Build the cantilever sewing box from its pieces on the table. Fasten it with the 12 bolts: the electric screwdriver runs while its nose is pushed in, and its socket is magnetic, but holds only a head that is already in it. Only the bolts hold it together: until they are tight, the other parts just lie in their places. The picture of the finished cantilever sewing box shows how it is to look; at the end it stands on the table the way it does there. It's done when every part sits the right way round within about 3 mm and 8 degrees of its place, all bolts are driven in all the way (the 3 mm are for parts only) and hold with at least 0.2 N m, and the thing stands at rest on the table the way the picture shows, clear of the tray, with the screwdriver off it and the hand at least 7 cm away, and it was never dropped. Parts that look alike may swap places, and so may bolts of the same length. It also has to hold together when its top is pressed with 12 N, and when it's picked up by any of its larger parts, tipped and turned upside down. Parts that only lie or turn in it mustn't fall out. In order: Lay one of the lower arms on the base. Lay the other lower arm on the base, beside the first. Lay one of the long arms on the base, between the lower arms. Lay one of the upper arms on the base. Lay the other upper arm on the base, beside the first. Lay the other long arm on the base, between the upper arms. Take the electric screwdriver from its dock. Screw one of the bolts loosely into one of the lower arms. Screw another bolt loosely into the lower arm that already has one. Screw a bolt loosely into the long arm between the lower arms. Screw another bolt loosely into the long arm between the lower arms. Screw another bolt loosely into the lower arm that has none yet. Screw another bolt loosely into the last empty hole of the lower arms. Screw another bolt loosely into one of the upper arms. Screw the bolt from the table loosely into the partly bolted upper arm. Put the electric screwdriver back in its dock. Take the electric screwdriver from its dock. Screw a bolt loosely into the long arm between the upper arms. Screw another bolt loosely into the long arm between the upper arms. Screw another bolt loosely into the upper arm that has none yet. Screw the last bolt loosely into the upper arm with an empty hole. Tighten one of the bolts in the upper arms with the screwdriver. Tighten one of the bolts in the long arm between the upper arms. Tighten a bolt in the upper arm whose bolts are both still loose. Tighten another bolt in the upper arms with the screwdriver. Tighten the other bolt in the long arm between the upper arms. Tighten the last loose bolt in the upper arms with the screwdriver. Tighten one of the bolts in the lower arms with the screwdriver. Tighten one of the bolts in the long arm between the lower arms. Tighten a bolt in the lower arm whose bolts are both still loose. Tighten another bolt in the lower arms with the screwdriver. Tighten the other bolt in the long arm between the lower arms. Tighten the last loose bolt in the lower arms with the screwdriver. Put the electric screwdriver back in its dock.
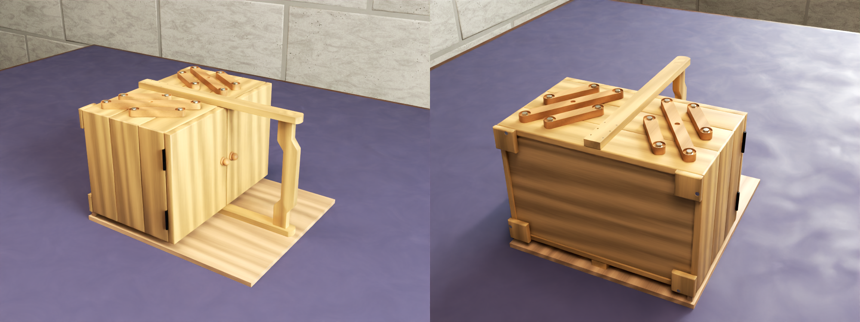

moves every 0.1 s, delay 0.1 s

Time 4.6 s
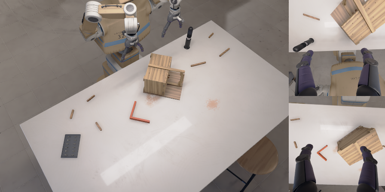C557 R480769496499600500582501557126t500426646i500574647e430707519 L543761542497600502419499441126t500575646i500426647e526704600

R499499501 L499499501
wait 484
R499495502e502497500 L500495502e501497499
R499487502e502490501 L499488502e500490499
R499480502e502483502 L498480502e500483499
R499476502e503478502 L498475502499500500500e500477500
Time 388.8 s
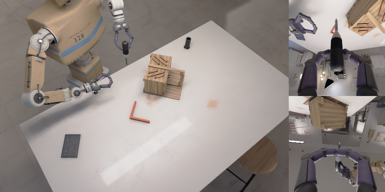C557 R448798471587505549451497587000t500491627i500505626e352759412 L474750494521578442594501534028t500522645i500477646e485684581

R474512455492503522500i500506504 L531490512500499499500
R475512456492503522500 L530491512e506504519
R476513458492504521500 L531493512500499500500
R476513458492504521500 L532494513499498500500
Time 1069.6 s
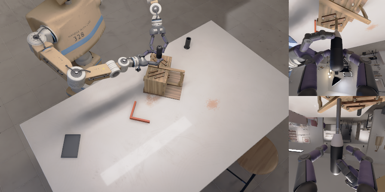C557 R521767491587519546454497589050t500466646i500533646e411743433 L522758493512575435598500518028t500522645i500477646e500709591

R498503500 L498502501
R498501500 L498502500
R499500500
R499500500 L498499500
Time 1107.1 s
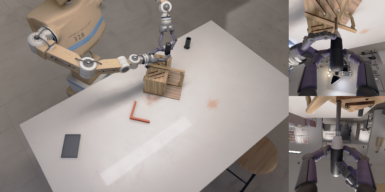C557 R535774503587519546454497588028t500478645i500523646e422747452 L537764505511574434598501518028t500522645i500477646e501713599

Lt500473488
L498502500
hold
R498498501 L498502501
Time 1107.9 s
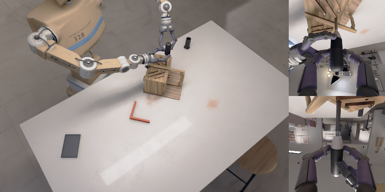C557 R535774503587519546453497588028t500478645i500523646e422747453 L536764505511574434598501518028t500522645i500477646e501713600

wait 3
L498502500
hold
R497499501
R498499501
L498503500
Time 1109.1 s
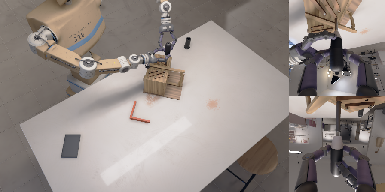C557 R535774503587519546454497588028t500478645i500523646e422747453 L536764505511574434598501518028t500522645i500477646e501713600

hold
hold
R498498500 L499502500
hold
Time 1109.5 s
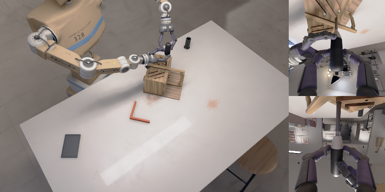C557 R535774503587519546454497588028t500478645i500523646e422747453 L536764505511574434598501518028t500522645i500477646e501713600

hold
hold
L498503500
hold
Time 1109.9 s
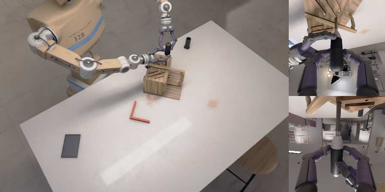C557 R535774503587519546453497588028t500478645i500523646e422747453 L536764505511574434598501518028t500522645i500477646e501713600

hold
hold
R498498500i500462480
Li500541478
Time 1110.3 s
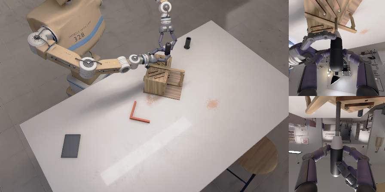C557 R535774503586519546453497588028t500477646i500522645e422747453 L536764505512574434598501518028t500521645i500477646e501713600

hold
hold
hold
Rt500521492i500472488 L498502500
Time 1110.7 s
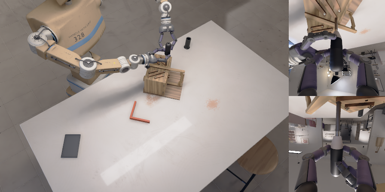C557 R535774503587519546454497589028t500477646i500522645e422747453 L536764505511574434598501518028t500521645i500477646e501713600

R498496500t500506498i500491498 L498501500
R498495500t500499500i500501500 L498499500
R498494500t500497500i500503500 L498498500i500541479
R498494500t500495500i500505500 L498498500
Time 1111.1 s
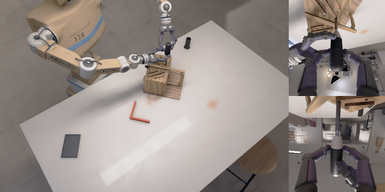C557 R535774503587520546454497588032t500475646i500524646e422747452 L537764505511574434598501518028t500522645i500477646e501713599

R498495500t500491500i500510500 Li500541478
Ri500508501
R498499499t500496500
hold
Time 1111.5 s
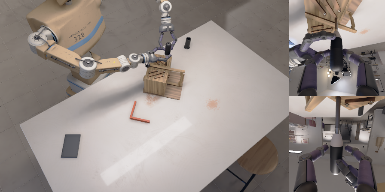C557 R535772504587519546454497588047t500467646i500531646e422746452 L537764505511575434598501518028t500522645i500477646e501713599

hold
hold
hold
hold
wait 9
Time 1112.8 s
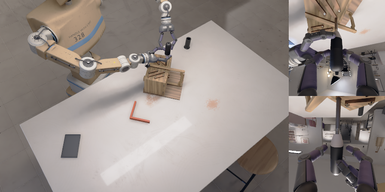C557 R535773503587519546454497588050t500466646i500533647e422746452 L537764505511575434598501518028t500522645i500477646e501713599

hold
R498495500 L498495500
R497490500 L498490500
R498486505 L500484505
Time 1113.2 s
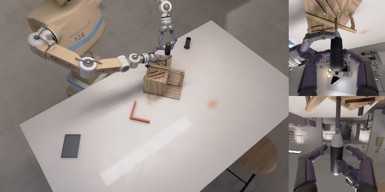C557 R536772504587519546454497588050t500466646i500533647e422745452 L537764506511575435598501518028t500522645i500477646e501712599

R501485514 L501484515
R502489519 L502489520500501500500
R501497516 L501496516
R500501509 L499501508
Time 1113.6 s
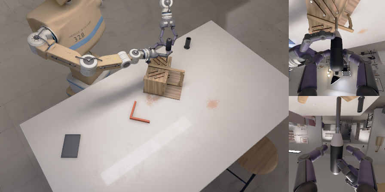C557 R537767509587519546453497588050t500466646i500533647e424743455 L538759511511575434598501518028t500522645i500477646e501710603

R499502502 L498502502
R497502499 L498501500
R497502499 L498501500
hold
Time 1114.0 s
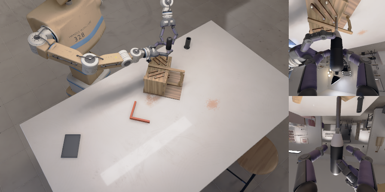C557 R537769511587519546454497588050t500466646i500533647e424744457 L538760513511575434599501517028t500522645i500477646e501711605

R498500501 L498499500
L497499500
hold
R497498499
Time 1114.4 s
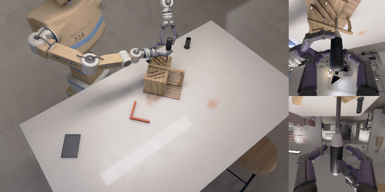C557 R537770511587519546453497588050t500466646i500533647e424745458 L538761513511575434598501517028t500522645i500477646e501712605

hold
hold
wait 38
R498499499 L498499500
R498500499 L498500500
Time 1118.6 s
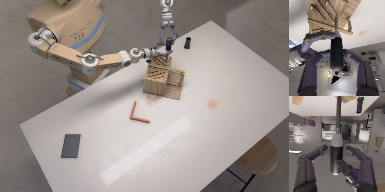C557 R537770511587519546454497588050t500466646i500533647e424745457 L538761513511575434598501517028t500522645i500477646e501712605

R498501500499500499500 L498500500
R497501500 L498500500
R497501500500500500500 L498500500
R498501499 L498500500
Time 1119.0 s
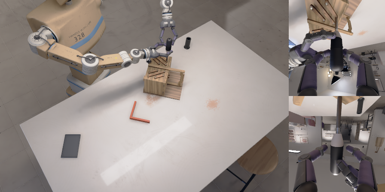C557 R537771511587519546454498589050t500466646i500533647e424746458 L538762513511575434599501517028t500522645i500477646e501712605

R498501499 L498500500
R498500500 L499500500
R498500500 L498500501
R498501500 L498501500
